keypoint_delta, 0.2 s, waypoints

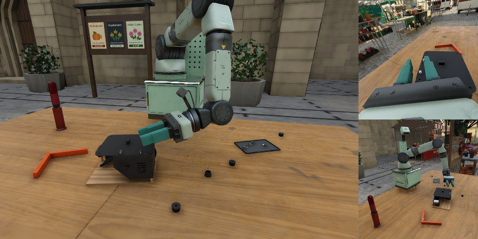R -94 210 476, -92 21 -32, -34 -5 94, 32. Camera 353, 0 32 95, 100 0 0

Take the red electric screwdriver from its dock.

R500500500509501474491498526
